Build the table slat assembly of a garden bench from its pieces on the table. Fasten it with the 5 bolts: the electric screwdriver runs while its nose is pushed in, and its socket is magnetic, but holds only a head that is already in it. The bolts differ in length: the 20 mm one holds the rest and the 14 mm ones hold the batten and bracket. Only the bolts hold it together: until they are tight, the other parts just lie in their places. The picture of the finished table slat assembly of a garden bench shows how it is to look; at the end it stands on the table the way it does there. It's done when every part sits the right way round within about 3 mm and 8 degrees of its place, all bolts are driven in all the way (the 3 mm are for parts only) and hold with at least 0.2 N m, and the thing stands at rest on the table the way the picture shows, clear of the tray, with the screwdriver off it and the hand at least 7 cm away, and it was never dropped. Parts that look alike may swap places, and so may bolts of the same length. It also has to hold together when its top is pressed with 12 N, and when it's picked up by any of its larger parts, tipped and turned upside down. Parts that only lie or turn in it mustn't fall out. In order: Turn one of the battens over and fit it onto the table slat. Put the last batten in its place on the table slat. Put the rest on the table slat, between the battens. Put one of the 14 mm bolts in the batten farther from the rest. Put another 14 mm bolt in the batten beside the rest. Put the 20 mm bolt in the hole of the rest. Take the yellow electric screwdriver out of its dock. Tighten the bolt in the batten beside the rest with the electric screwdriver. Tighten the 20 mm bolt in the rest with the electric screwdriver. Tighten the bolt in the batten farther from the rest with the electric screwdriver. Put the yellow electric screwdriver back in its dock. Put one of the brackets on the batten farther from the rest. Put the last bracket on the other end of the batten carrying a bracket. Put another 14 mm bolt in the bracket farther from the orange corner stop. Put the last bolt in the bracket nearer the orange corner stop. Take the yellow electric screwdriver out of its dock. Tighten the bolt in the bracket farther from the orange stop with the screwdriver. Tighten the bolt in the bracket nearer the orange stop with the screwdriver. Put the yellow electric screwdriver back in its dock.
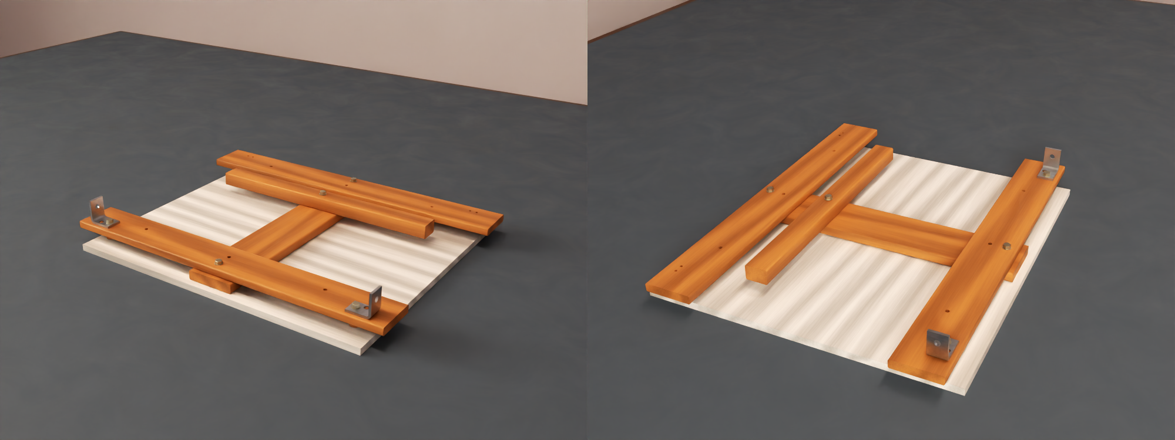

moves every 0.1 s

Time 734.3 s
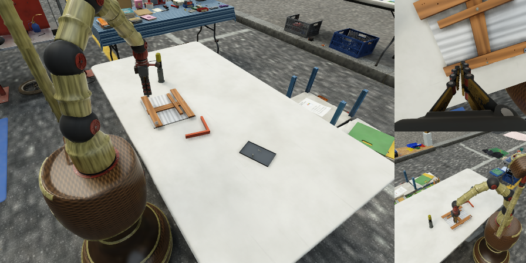C542 R422683538501600500521500402001e405545461

R470507523501479501500
R481512515501486501500
R491514507501493501500
R498511501
R500506500
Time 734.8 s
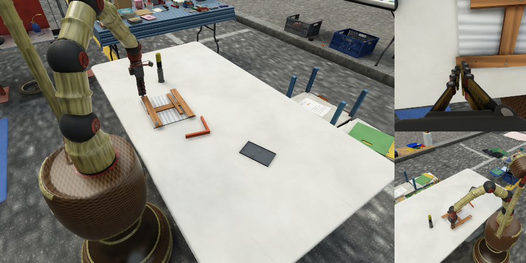C542 R412689546500600500543500410001e402550468

hold
hold
hold
R500498498500499500500
hold
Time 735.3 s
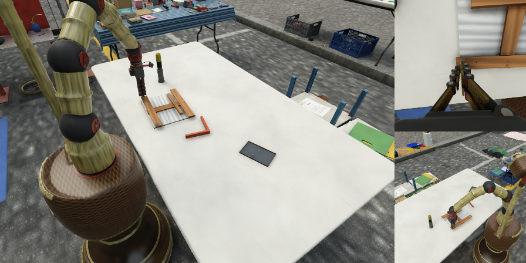C542 R413690546499600501543501410001e402550469

hold
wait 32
R499499499
R499501498
R500502498500501500500
R500503497
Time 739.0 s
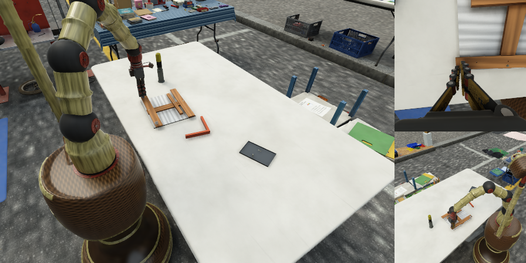C542 R412691546499600500543501410001e402551469

R500502498
R499501498
R499500499
R500501498
R500501499
